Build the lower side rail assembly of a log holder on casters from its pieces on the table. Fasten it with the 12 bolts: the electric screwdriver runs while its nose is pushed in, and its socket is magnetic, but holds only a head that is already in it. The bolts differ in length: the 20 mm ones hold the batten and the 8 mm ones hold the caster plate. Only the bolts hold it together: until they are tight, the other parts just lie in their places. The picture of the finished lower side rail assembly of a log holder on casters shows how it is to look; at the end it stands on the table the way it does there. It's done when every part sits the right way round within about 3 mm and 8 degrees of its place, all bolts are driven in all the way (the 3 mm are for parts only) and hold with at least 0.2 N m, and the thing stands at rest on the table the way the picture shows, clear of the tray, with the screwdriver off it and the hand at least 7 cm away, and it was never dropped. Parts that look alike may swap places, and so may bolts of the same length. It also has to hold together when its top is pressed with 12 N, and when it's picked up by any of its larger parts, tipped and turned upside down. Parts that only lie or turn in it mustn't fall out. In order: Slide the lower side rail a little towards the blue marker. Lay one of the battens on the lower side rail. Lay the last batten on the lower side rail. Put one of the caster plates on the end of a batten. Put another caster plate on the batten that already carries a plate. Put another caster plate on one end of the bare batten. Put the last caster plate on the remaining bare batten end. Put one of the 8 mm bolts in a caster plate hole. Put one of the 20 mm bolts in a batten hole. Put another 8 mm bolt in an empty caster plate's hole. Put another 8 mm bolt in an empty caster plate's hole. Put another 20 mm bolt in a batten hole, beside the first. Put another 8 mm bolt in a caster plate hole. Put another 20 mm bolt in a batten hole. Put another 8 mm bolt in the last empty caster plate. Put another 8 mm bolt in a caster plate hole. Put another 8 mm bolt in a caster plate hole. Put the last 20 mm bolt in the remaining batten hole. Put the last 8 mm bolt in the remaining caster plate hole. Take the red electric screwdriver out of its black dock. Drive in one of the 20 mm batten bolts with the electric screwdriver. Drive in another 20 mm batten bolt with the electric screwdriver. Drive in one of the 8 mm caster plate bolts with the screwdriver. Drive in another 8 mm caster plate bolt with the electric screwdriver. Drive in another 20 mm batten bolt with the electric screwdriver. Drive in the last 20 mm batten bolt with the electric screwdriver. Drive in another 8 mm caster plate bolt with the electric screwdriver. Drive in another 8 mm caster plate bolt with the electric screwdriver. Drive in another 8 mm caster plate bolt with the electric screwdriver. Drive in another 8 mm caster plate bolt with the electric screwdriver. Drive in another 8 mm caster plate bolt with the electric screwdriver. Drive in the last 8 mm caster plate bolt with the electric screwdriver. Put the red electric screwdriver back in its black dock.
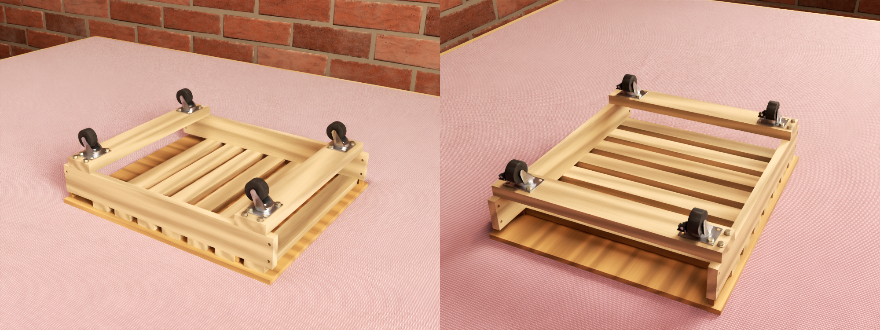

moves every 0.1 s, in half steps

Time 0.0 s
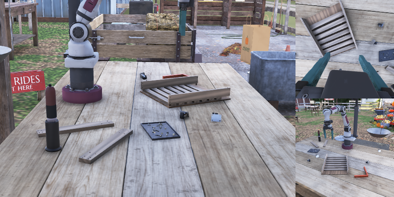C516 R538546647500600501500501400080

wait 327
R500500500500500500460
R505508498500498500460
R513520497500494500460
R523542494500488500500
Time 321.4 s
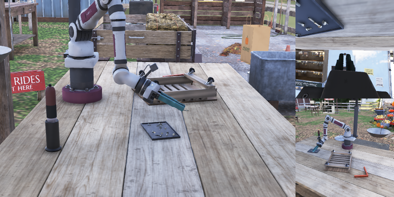C516 R538603579590543487517495598006

R566486593504458491500
R557492597505458494500
R553494602504456495500
R549494604504456497500
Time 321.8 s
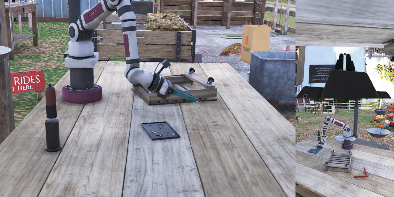C516 R551601601591539516486492599006

R543492603503456499500
R536488604503454499500
R528488610502454501500
R519490616502452501500
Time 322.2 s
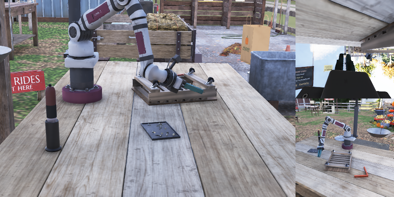C516 R557599621582540541459491591006

R508492615501452503500
R500490614499452506500
R492488612496450507500
R484490610496448509500
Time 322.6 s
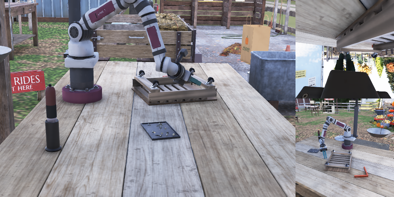C516 R557596648558544568428490568006

R479492610493446510500
R473492609490444511500
R462490604486442511500
R451488596480440513500
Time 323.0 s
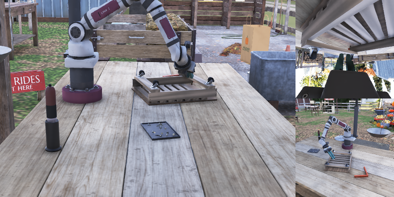C516 R550594671524555580407488535006

R446488587475438514500
R447492576470438512500
R454494566464440509500
R461492557461442507500
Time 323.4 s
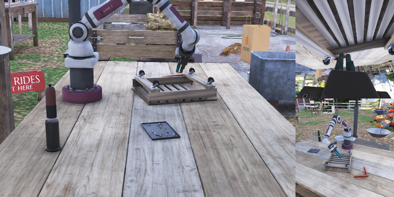C516 R539593687485574566401484496006

R470490543456444503500
R480490532454448498500
R493490528453452490500
R507488526452454485500
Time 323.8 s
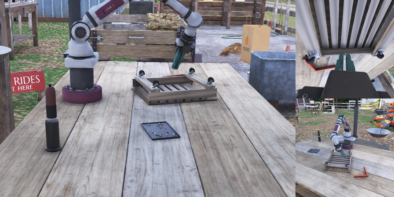C516 R535591693470590533407481468006

R523488529451458478500
R539486535451460469500
R549486544454464462500
R557484557459466457500
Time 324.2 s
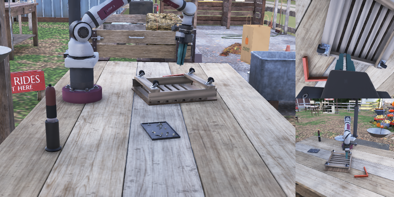C516 R543588702491599487417485446006

R557488570463470453500
R554494576470474452500
R540516560481480462500
R526538537490486475500
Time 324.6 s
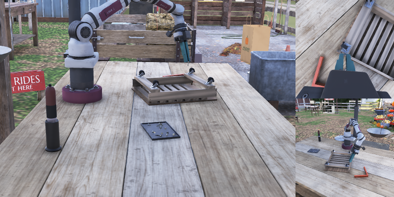C516 R553589715523592469424497435006

R514542516497494487500
R506534501
R502520496
hold
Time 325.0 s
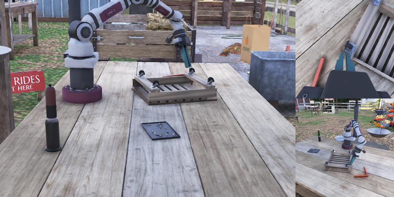C516 R554595716527591469425500434006

R499502497
hold
hold
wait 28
R500502500
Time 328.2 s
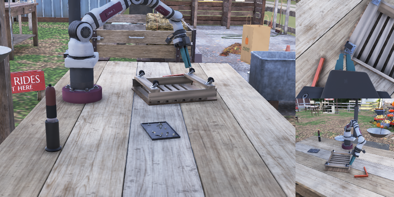C516 R554595716527591469425500434006

R503506499
R504510497498498499500
R503508499
R500506500499500497500
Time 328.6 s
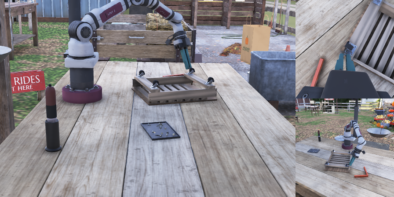C516 R555597716527591469426499433006

R500502500
hold
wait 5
R500502500
R501504498
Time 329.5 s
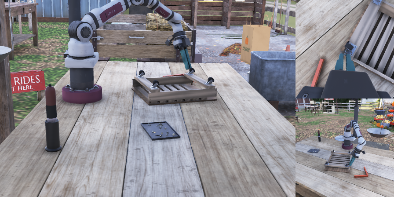C516 R555597716528591468425500433006

R501506498
R500506500
hold
hold
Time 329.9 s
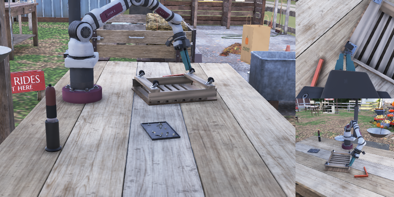C516 R555598716528591468425500434006

hold
hold
hold
R500502500
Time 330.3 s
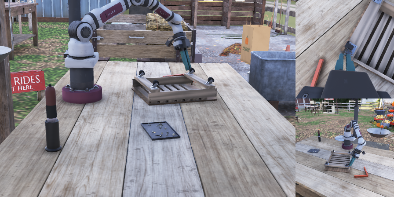C516 R555598716528591468425500434006

R500506500
R500510500
R500512500
R500512500
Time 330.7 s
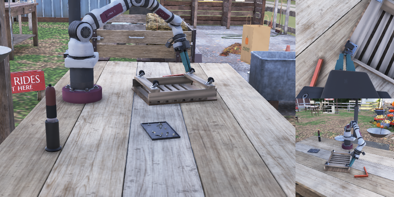C516 R555600716528591468425500434006

hold
hold
hold
hold
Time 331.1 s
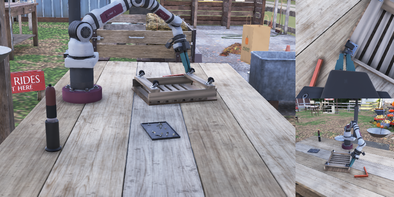C516 R555601716528591468425500434006

hold
R502500501500500500514
R502500501500500500503
hold
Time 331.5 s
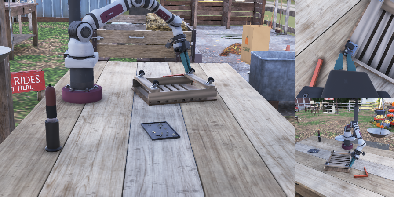C516 R555601716528591468425500434016

hold
R500500500
hold
hold
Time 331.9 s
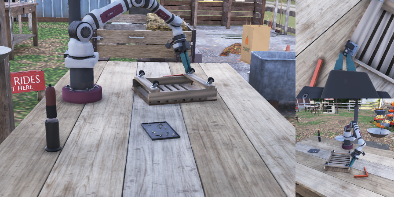C516 R555601716528591468425500434009

hold
hold
hold
hold
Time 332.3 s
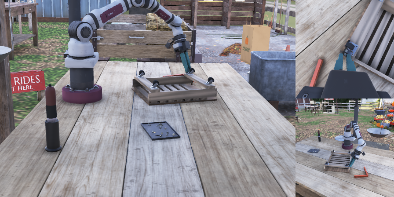C516 R555601716528591468425500434009

hold
hold
hold
hold
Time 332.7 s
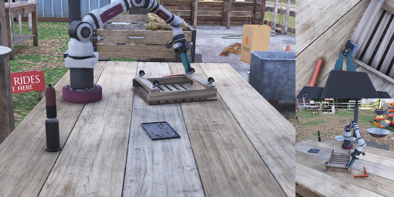C516 R555601716528591468425500434009

hold
hold
hold
hold
